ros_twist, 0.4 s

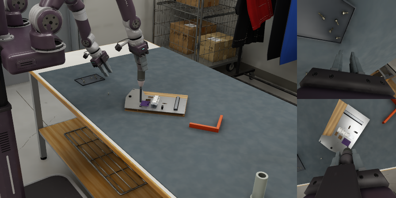R 486 -223 226, 25 -2 -97, -7 -100 0, 36. L 531 171 47, 42 -18 -89, 89 27 37, 24. Base. Camera -435 -1485 845, 54 71 -45, 80 -60 2

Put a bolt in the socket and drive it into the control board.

right_twist: {linear: {x: 0.000, y: 0.000, z: 0.000}, angular: {x: 0.00, y: 0.00, z: 0.00}}
right_gripper: {position: 0.027}
left_twist: {linear: {x: -0.026, y: 0.101, z: -0.008}, angular: {x: -0.61, y: 0.40, z: 2.35}}
left_gripper: {position: 0.024}
cmd_vel: {linear: {x: 0.000, y: 0.000}, angular: {z: 0.000}}
